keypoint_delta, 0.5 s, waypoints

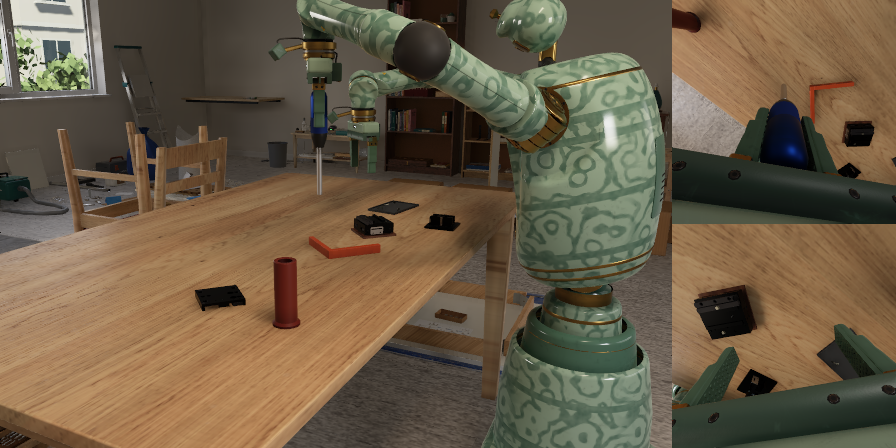R 73 264 1676, 0 100 0, -36 0 93, 106. L -35 106 1253, -1 100 -1, -6 1 100, 34. Base. Camera 427, 0 25 97, 100 0 0

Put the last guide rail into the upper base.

R500500499500500501498500500 L500500497504499470499500539 B500588500
